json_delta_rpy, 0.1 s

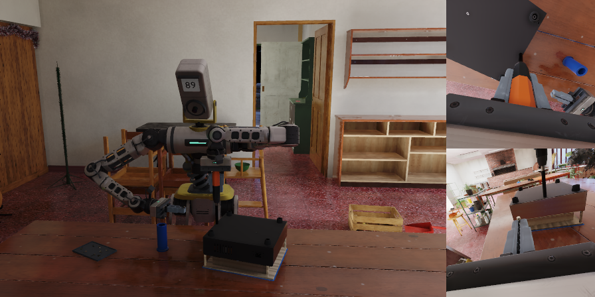R 290 -42 130, 18 98 -3, 98 -18 1, 2. L 396 112 260, 0 1 -100, 1 -100 -1, 27. Base. Camera 1741 262 702, -97 -9 -21, -9 100 -1

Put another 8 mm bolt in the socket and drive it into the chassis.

{"right": {"position": {"x": -0.1, "y": 1.0, "z": -0.1}, "rotation": {"roll": 0.2, "pitch": 0.1, "yaw": 0.0}, "grip": 0.00}, "left": {"grip": 0.07}}
